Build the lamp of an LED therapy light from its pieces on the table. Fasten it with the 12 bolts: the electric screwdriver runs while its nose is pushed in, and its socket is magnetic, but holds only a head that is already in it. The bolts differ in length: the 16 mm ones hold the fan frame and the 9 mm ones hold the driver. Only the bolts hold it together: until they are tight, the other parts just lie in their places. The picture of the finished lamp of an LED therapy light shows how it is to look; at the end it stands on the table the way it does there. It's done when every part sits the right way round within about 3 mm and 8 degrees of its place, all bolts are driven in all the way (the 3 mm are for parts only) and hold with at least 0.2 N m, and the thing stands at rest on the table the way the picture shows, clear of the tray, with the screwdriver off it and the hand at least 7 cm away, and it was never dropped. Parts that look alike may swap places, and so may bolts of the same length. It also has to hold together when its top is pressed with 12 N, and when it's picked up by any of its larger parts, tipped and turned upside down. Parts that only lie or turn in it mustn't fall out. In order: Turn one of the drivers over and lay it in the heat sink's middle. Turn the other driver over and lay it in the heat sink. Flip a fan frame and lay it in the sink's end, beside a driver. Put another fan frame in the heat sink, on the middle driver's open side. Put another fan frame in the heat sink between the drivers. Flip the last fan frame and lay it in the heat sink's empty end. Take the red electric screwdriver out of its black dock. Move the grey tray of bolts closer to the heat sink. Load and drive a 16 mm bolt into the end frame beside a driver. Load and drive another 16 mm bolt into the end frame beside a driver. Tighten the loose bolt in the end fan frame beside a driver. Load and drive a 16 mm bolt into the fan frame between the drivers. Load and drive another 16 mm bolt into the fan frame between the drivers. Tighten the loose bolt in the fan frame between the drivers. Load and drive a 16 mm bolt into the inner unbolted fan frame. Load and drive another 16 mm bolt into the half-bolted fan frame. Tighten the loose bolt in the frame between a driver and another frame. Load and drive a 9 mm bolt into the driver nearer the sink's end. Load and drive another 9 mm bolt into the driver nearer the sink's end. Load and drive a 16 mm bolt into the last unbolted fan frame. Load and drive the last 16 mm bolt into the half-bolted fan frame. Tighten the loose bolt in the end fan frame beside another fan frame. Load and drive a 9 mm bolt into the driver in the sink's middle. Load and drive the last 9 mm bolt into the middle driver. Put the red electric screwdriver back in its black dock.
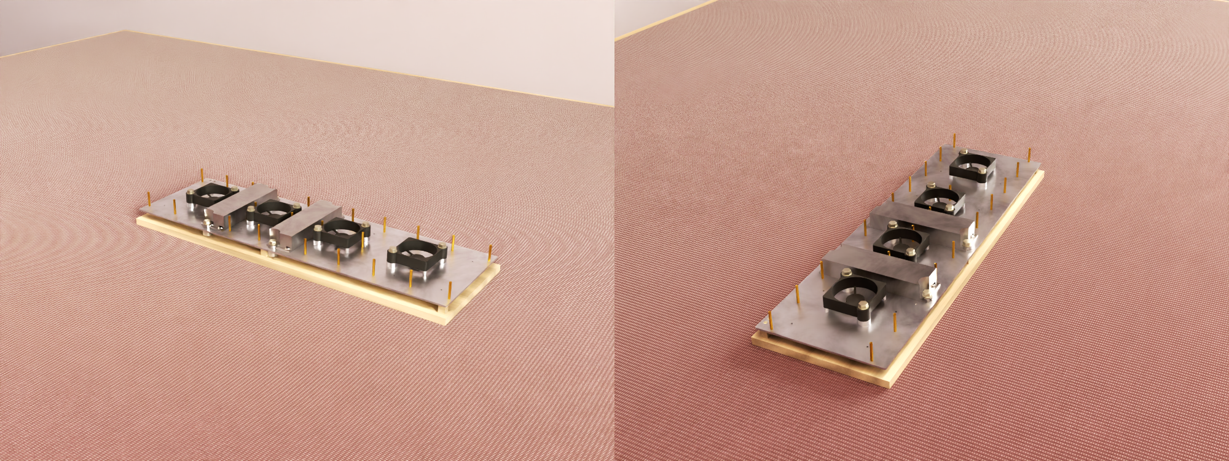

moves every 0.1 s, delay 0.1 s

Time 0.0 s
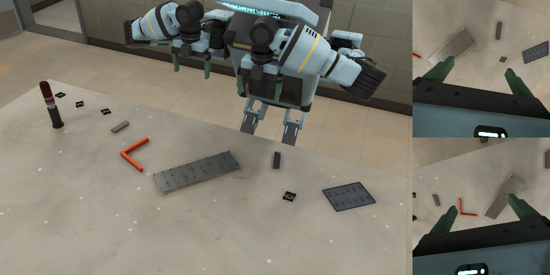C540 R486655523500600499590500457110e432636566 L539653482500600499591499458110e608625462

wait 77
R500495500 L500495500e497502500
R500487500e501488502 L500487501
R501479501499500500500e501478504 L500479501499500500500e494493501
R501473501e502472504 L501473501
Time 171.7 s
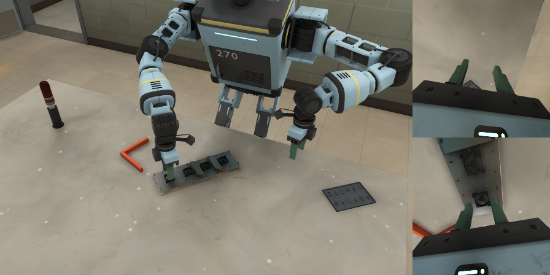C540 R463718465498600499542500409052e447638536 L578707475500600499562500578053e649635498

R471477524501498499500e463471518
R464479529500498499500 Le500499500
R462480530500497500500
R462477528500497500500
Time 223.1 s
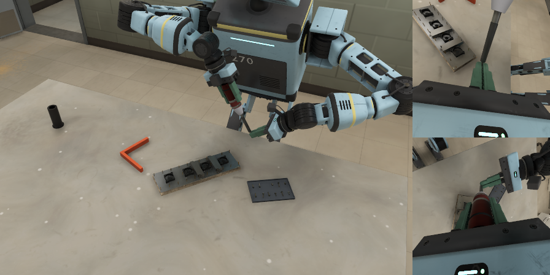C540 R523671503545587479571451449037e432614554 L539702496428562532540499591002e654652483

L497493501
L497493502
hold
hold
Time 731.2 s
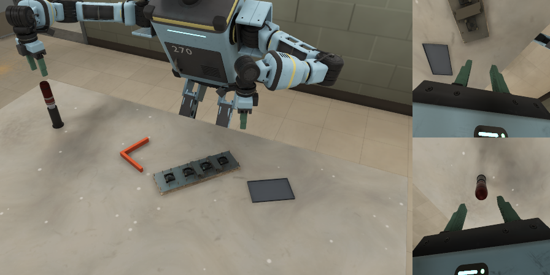C540 R337666548499600500578500437066e348632621 L531690496501600500506500600040e603648520

hold
hold
hold
hold
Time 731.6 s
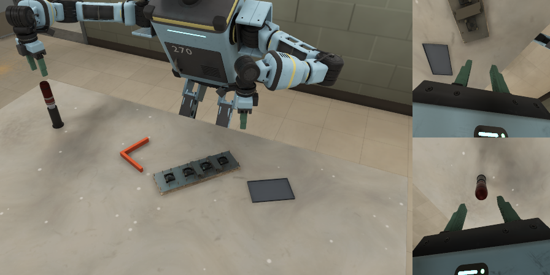C540 R337666548499600500578500437066e348632621 L531690496501600500506500600040e603648520

done
